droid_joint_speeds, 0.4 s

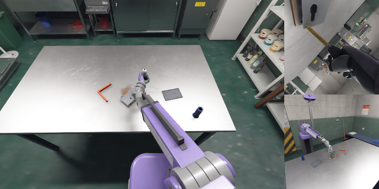R joints -25 67 68 -102 -38 18, 717 122 155, 62 -78 -11, 76 63 -17, 0, tips 37 65 102, 19 31 74, 5 29 74, -8 26 69, -21 27 69. Torso joints 685. Base. Head 1 55. Camera 26 173 894, 57 1 -82, 2 -100 0

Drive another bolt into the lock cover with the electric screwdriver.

[-0.01, 0.02, -0.005, 0.02, 0.00, -0.03, 1.00, 0.000, 0.000, 0.000, 0.000, 0.000, 0.000, 0.000, 0.000, 0.000, 0.000, 0.000, 0.000, 0.000, 0.000, 0.000, 0.000, 0.000, 0.000, 0.000, 0.00, 0.00]
